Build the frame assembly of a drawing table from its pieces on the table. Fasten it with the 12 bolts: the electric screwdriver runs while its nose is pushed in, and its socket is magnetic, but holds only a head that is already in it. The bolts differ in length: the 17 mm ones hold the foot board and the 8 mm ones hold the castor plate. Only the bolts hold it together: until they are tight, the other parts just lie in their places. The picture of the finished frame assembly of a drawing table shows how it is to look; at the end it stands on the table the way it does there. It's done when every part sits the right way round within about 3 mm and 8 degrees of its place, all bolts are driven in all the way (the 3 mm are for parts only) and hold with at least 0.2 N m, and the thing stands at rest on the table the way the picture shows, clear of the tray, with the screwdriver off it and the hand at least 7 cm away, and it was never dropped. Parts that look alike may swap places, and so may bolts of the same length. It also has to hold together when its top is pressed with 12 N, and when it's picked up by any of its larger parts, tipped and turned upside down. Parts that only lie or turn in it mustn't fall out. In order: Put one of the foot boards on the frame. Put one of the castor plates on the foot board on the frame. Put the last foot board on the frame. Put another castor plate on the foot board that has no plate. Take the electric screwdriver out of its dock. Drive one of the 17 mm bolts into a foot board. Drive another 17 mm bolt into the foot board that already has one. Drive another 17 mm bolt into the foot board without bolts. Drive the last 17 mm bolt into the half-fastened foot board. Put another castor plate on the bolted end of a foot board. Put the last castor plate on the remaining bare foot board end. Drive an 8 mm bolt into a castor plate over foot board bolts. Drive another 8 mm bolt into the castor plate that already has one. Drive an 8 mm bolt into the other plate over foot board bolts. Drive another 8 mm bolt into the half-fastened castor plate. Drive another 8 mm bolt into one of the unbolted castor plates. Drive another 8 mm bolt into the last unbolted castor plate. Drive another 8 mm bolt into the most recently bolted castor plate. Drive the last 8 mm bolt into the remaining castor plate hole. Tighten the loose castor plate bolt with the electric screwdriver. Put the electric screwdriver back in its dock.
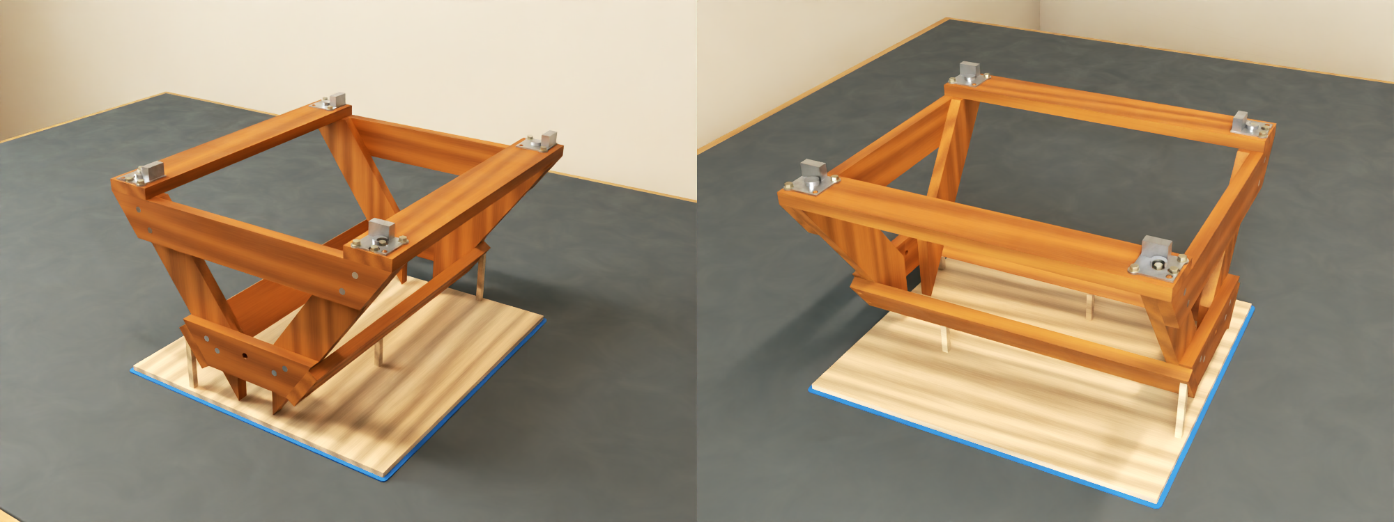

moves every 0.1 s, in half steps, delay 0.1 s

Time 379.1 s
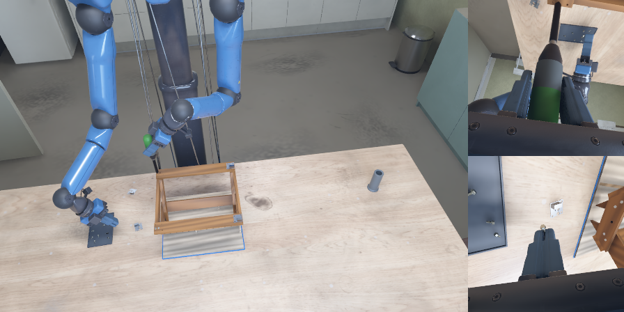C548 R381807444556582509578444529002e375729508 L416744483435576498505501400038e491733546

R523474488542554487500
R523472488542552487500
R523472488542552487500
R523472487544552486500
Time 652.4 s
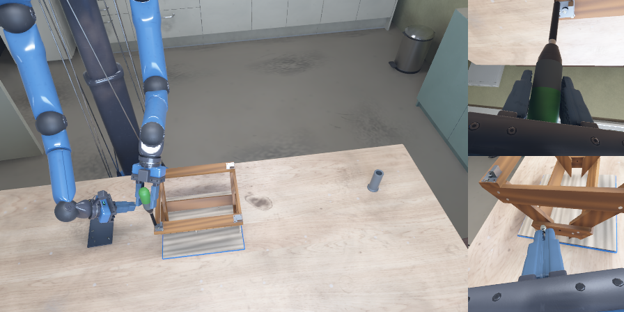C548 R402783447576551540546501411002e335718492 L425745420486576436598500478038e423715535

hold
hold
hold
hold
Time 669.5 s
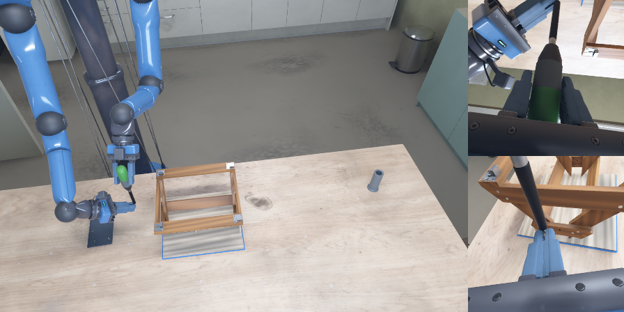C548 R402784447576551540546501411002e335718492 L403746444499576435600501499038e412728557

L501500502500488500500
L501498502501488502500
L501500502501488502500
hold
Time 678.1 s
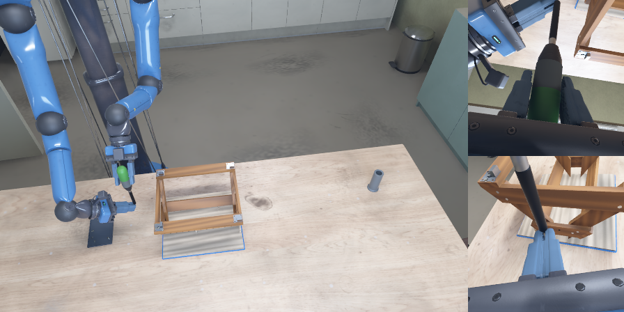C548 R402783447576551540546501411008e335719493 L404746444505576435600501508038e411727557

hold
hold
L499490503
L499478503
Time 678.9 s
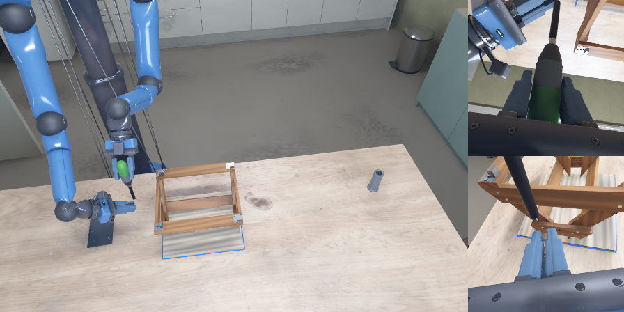C548 R402783447577551540545501411007e335719493 L406739448501577436600502504038e413728559

R498500501496498500500 L546488593504534505500
R491506499490494502500 L550486596501536502500
R479516496481488507500 L549484595497536499500
R466526490468480513500 L549486590496532495500
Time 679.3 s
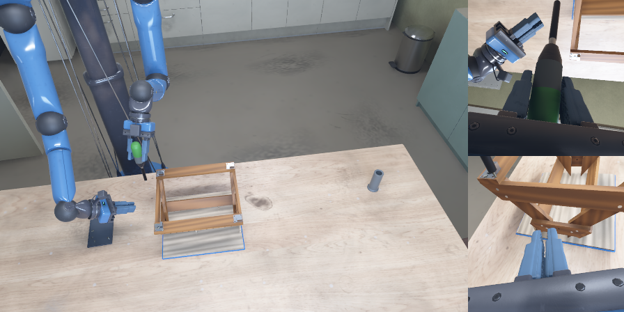C548 R400785447573556539550495413007e335719493 L417735470481578440597504475038e418732572

R454538486458474515500 L541500574494526496500
R446544483453470517500 L525520550495516498500
R442546478448466521500 L514532529497508499500
R442546478449464523500 L504532511
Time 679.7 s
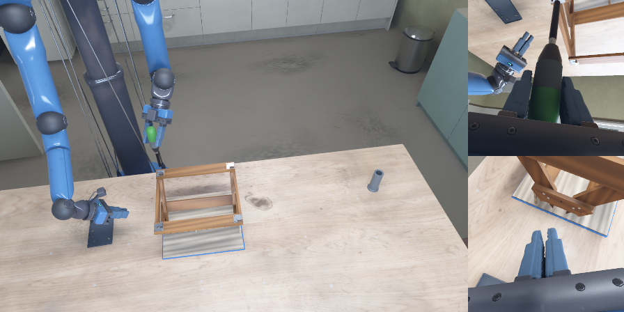C548 R389795443556577531570476432007e333722497 L424738482474576440592501462038e418733583

R442546478449464523500 L501522502
R442546480450466525500
R442544480450466525500 L501500502
R443540478450464525500 L499498503
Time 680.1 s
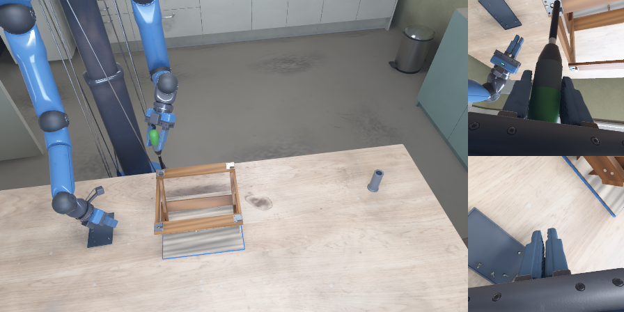C548 R376805438535593510589470465007e331726505 L424741482474576440592501462038e417733585

R444536479450464525500
R446532479452464526500
R446530479453462528500
R449528480453462528500
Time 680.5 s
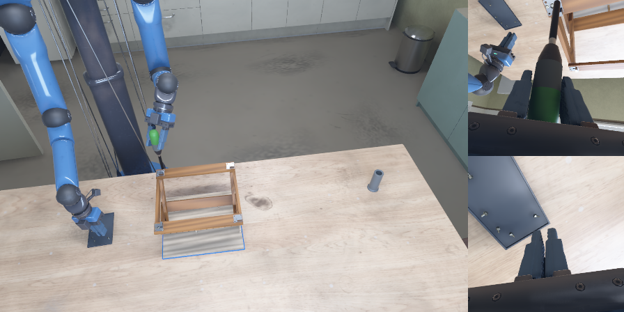C548 R363812433517597483599483501007e329730515 L424741482474576440592501462038e417733585

R456530483460468525500
R471534488473478518500
R484534493485486510500
R496530500
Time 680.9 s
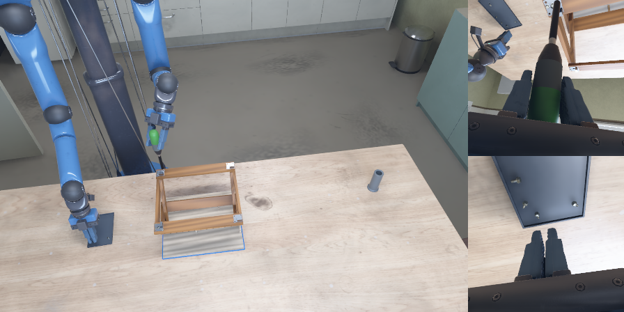C548 R357820431509593465598499522007e327731520 L424741482474576440592501462038e417733585

R500520500498500501500
hold
hold
hold
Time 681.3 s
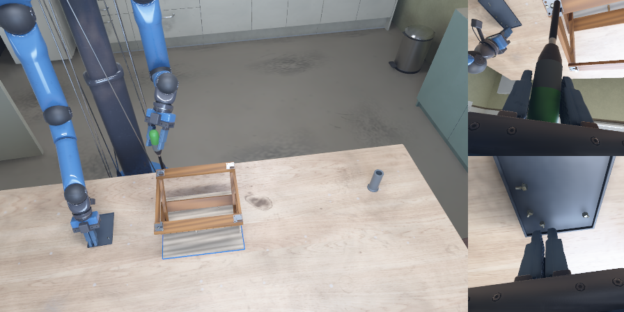C548 R357822430508593464598500522007e328731519 L424741482474576440592501462038e417733585

hold
hold
hold
hold
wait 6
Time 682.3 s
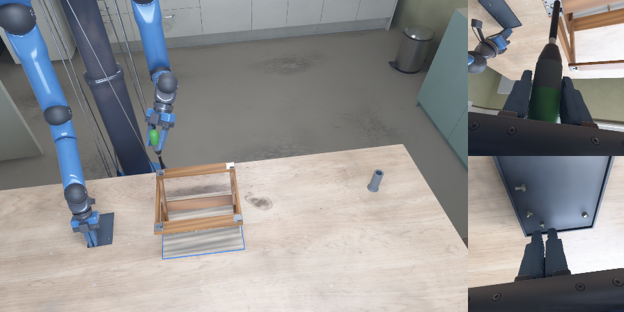C548 R357822431508593464598500522007e328731519 L424741482474576440592501462038e417733585

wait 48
R500504500498502501500 L501500502
R500506500 L503502501
R500506500
R500506500 L500500500
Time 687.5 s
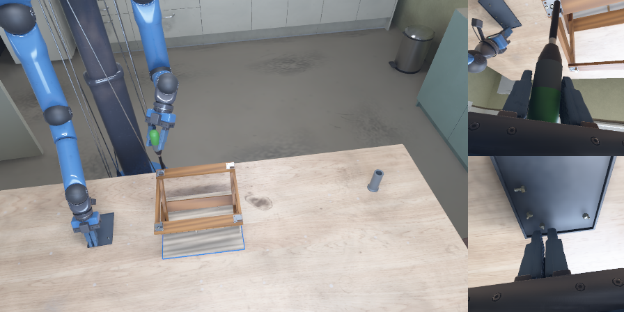C548 R357823430508593463598500521007e328731518 L424742482474576440592501462038e417733585

R500506500 L498502501
R498506501 L498502501
hold
R499502503500500500492 L500502500
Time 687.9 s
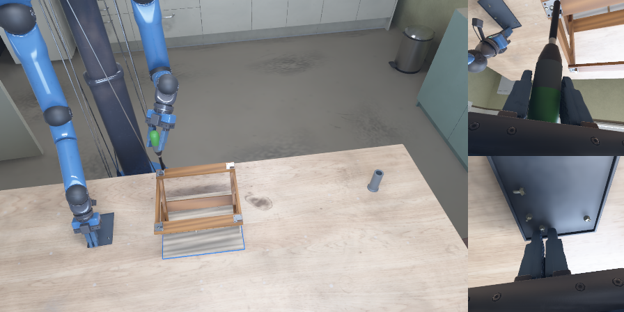C548 R357824430508593463598500521008e328730518 L424743482474576440592501462038e417733585

L500502500
L500502500
hold
hold
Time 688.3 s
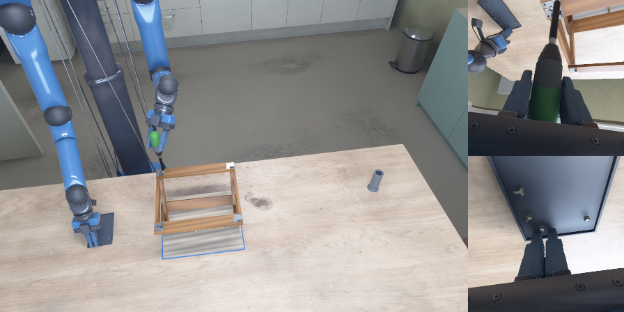C548 R357824430508593463598500521001e328731518 L424743482474576440592501462038e417733586

L499500503
hold
L500500500
hold
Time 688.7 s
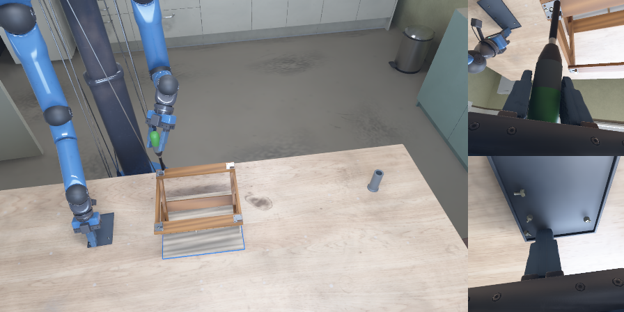C548 R357824431508593463598500521000e328731518 L424744482474576440592501462038e417733586

hold
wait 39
L500502500
L500510500
L500514500
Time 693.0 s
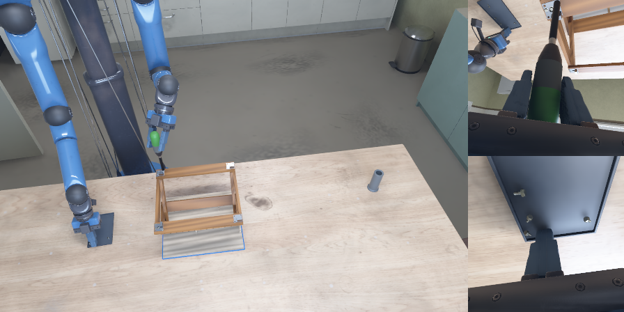C548 R357824431508593463598500521000e328730518 L424744482474576440592501462038e417733586

hold
L499508498
hold
hold
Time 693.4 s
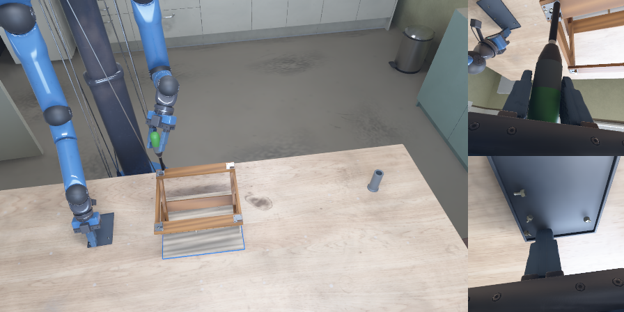C548 R357824431508593463598500521000e328730518 L424744482475576440592501462038e417733586

L500508500
R499502498500500500514
R499502498500500500508 L500508500502500499500
hold
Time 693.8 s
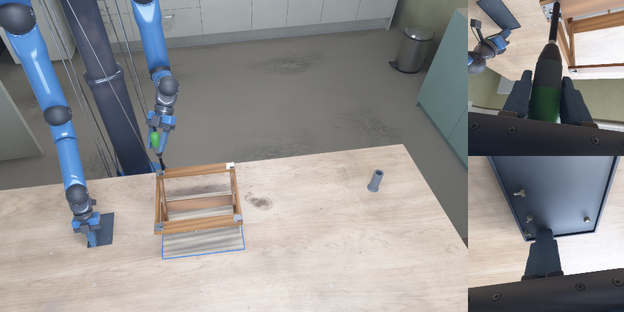C548 R356824431508593463598500521000e328730518 L424745482475575439592500462038e417734587

hold
hold
hold
hold
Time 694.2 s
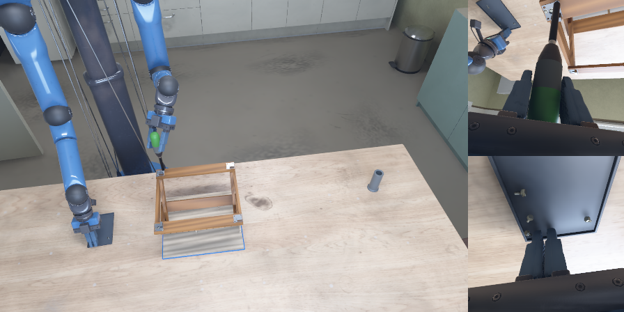C548 R356824431508593463598500521006e328730518 L424745482475576440592500462038e417734587

hold
hold
hold
hold
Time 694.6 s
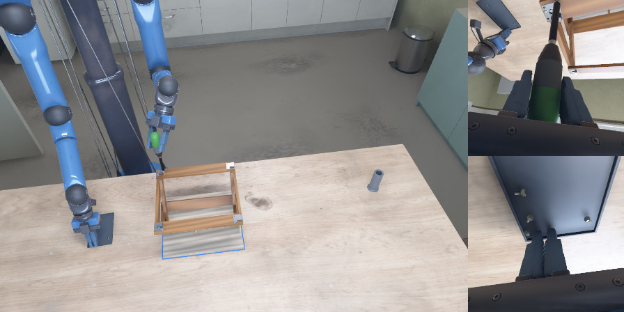C548 R356824431508593463598500521006e328730518 L424745482475576440592500462038e417734587

R502498499 L501508497
R502492499
R501488497 L500508500
R500488500
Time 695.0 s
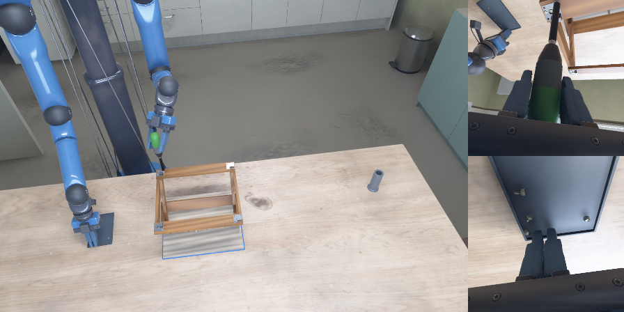C548 R356823431508593463598500521006e328731519 L424745482475576440592501462038e417734587

hold
hold
hold
hold
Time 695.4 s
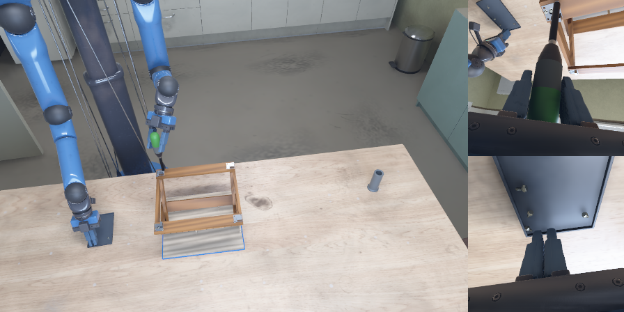C548 R356822431508593463598500521006e328731519 L424745482475576440592500462038e417734587

hold
hold
hold
hold
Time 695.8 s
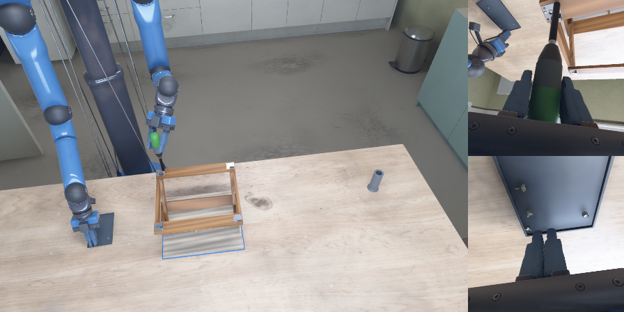C548 R356822431508593463598500521006e328731519 L424745482475576440592500462038e417734587

hold
hold
hold
hold
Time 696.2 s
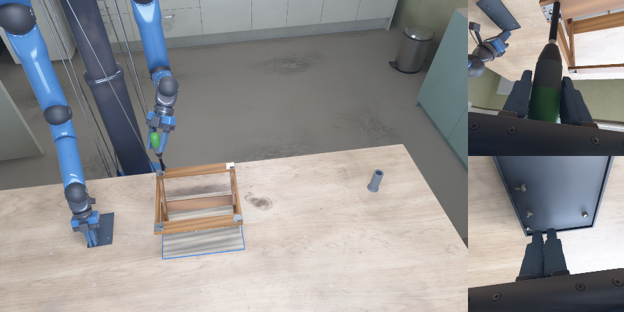C548 R356822431508593463598500521006e328731519 L424745482475576440592500462038e417734587

hold
hold
hold
L500508500
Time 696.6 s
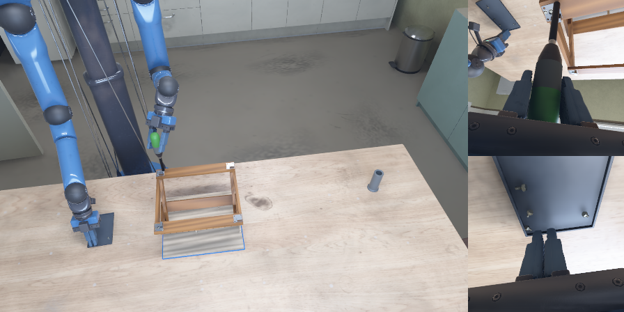C548 R356822431508593463598500521006e328731519 L424745482475576440593500463038e417734587

hold
hold
hold
hold
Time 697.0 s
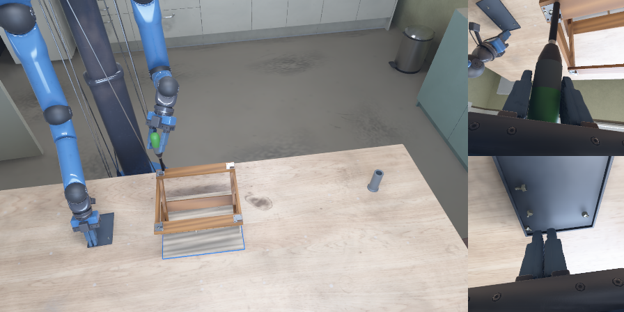C548 R356822431508593463598500521006e328731519 L424745482475576440592500462038e417734587

hold
hold
hold
hold
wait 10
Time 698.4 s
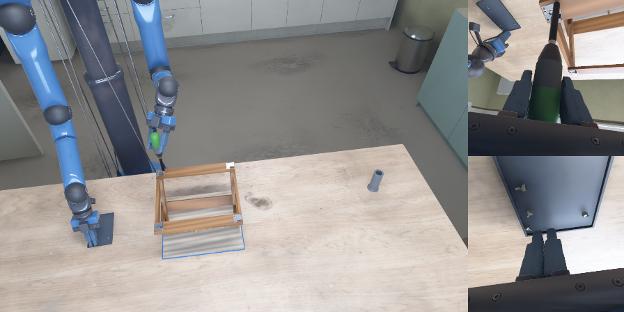C548 R356822431508593463598500521006e328731519 L424745482475576440592500462038e417734587

hold
L500502500
L500494500
L500486500
L500478500
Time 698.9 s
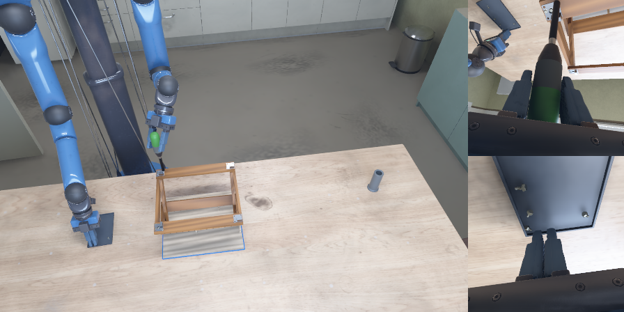C548 R357822431508593463598500521006e328731519 L424744482475576440592501462038e417734586

L498466501
L499468503
L501476502
L500486500
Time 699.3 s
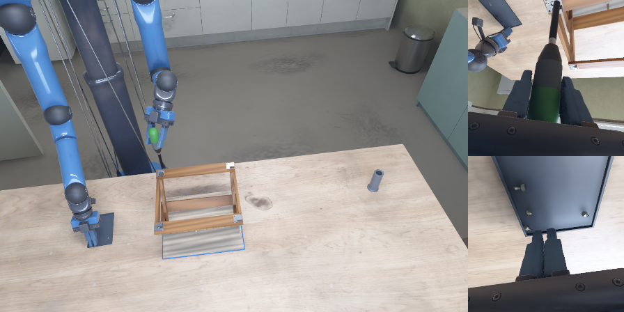C548 R357822431508593463598500521006e328731519 L424738482475576440592501462038e418733583

hold
hold
hold
hold
